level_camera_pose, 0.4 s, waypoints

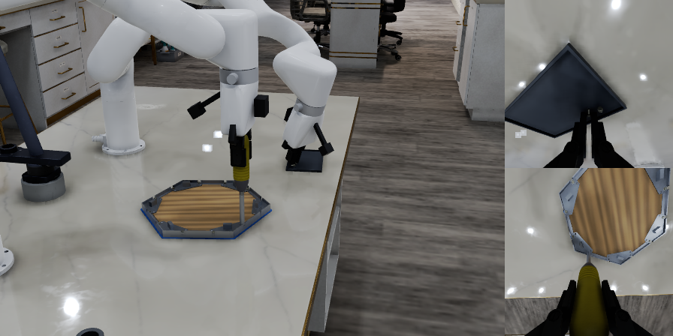R -30 437 1110, 0 100 0, 26 0 97, 34. L 103 588 1469, -23 94 26, -75 0 -66, 6. Camera 620, -1 39 92, 100 2 0
R492609528500600500526500597034 L526647617477594526425500434006

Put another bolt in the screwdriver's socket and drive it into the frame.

R492608528501600500526500597000 L526647617477594526425500434004
